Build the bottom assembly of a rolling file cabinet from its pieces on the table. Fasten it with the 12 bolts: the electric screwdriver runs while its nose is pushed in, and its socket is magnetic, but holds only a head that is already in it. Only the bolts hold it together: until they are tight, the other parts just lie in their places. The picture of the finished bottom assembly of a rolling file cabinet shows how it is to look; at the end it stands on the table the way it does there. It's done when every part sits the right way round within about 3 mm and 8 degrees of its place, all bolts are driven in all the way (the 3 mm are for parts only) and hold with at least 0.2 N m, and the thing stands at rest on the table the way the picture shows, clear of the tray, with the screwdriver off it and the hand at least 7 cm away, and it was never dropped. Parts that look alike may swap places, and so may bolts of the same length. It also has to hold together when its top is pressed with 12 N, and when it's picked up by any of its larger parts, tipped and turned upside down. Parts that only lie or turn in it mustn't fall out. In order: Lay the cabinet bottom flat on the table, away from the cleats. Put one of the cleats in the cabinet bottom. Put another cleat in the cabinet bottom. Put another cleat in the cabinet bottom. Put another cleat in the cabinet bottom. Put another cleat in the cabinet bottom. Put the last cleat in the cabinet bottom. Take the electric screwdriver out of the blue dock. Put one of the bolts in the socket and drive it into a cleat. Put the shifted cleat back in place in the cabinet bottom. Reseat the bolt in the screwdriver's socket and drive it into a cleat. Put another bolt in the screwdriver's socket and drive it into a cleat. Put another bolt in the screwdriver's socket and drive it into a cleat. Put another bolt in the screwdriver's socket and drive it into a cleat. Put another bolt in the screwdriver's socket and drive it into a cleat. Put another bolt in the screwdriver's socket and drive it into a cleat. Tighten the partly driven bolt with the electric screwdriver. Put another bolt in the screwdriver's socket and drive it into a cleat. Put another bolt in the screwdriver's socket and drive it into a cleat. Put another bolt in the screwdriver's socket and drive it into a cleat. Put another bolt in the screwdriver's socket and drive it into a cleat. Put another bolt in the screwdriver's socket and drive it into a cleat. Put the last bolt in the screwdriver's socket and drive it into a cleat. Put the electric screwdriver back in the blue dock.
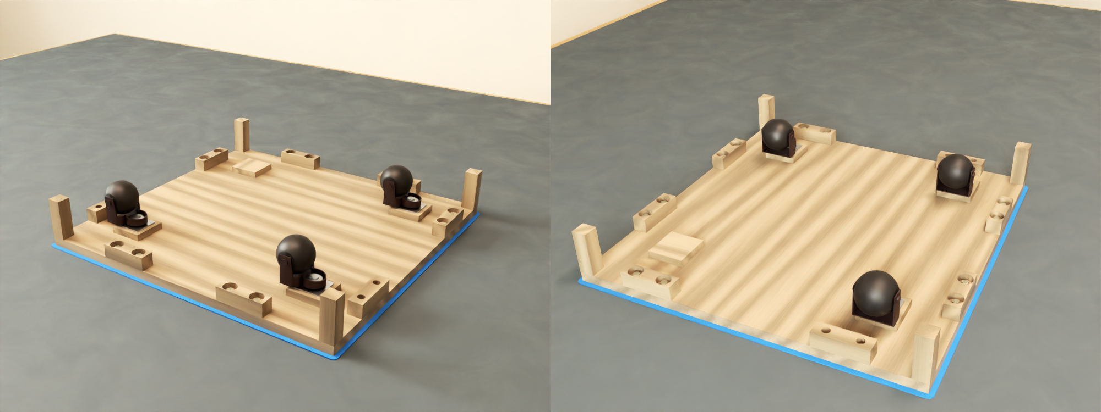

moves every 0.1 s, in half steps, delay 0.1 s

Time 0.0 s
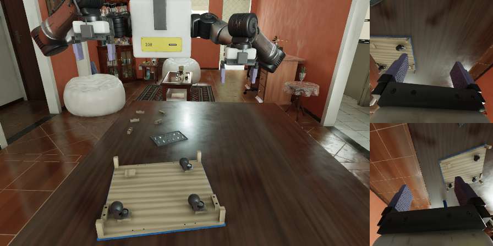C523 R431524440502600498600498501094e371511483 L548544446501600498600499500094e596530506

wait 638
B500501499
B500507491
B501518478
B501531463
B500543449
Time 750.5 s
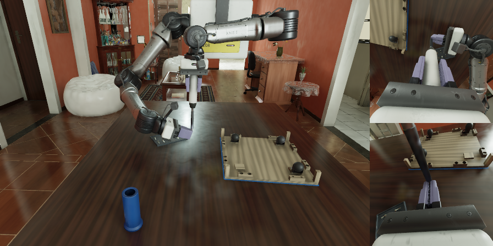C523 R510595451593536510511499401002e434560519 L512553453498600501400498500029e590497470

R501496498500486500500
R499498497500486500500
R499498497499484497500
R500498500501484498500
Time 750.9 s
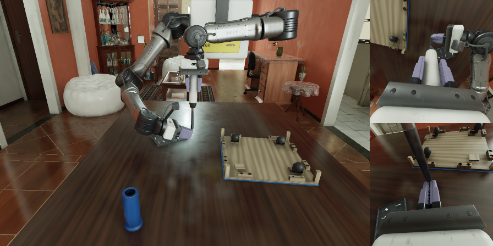C523 R510595451591537520522499402002e437559515 L512553453498600501400498500029e590497470

R500498500500486500500
R500498500500486500500
R500500500500490500500
hold
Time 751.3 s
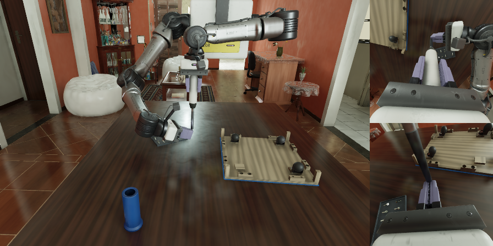C523 R510595451588536529532498405002e440558511 L512554453498600501400498500029e590497470

hold
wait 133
R500500500500500500514
R500500500500500500508
hold
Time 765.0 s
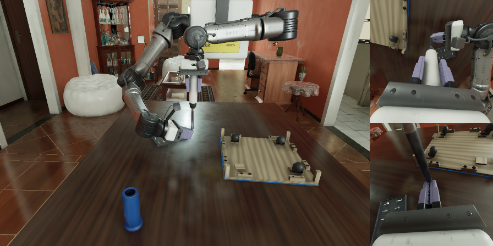C523 R510595451588536530533499406002e440558510 L512554453498600501400498500029e590497470

hold
R496500499
R481502493
R463502490499502502500
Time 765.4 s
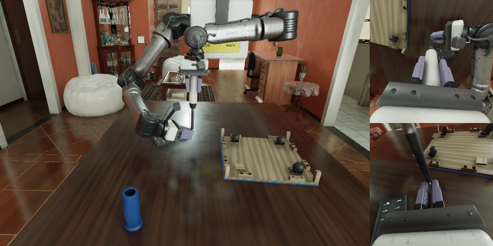C523 R510595451588536530533499406009e440558510 L512554453498600502400498500029e590497470

R454498499497514514500
R456496517496528530500 L502498501
R462496536494538542500 L518498508e520490498
R469496542495544545500e404452562 L541500516
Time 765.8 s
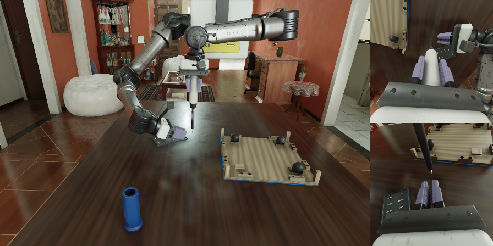C523 R502595451586546521524500403009e432555515 L512554452498600502400498500029e590497470

R472496543497544546500 L566500523e570490494
R474502546501544547500e429456541 L584504533
R474496546503544546500 L594498539e597484502
R476508545508546545500e461476520 L598510540
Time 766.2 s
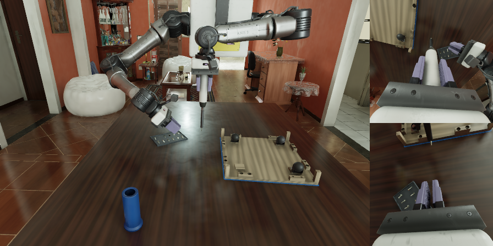C523 R496594460569573495493500400009e416543526 L524553457497600501400497500029e603496469

R476502545510546546500 L591508536e590492510
R475510547516546546500e488502504 L579526529
R475504548519544543500 L551536518e545510509
R475512548524546542500e506522489 L527560507
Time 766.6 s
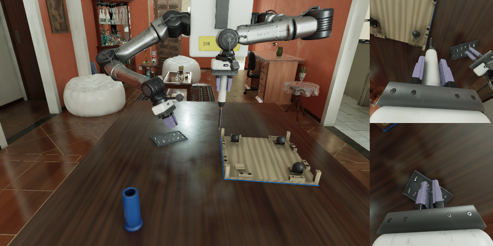C523 R492595470539591484461500408009e411538529 L542556465497600501400497500029e622496471

R477508547526546541500 L508552501e502524501
R480516546531546540500 L503550497
R483514549534544537500 L501522496
R481520549535544533500
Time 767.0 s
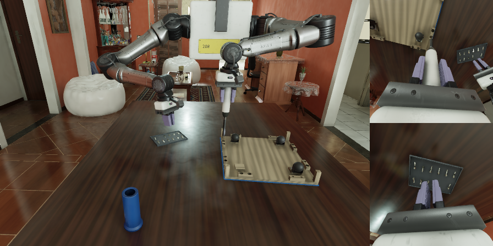C523 R487598479507599493434500425009e413543527 L546568465498600502400498500029e624502472

R483526543533540528500 L500500500
R488530534528532522500
R493536519518520515500
R498540506
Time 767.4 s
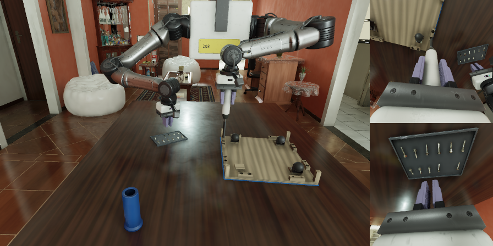C523 R483604487489598516416499446009e418548524 L546569465498600502400498500029e624503472

R498530499
hold
R500502500500500500500
hold
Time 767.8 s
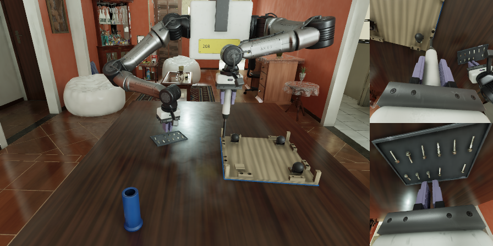C523 R483610488486597520414498449009e420550524 L546569465498600502400498500029e624503472

hold
hold
hold
hold
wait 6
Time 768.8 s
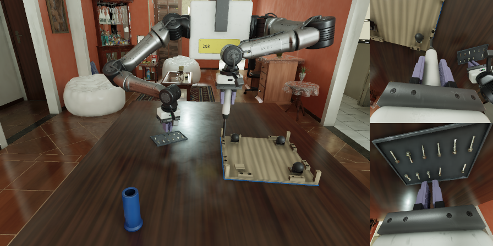C523 R483609488487597520414498449009e420550524 L546569465498600502400498500029e624503472

hold
hold
hold
hold
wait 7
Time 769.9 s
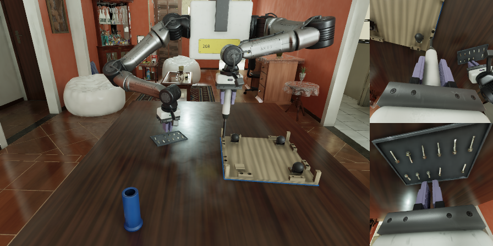C523 R483609488487597520414498449009e420550524 L546569465498600502400498500029e624503472

hold
hold
hold
hold
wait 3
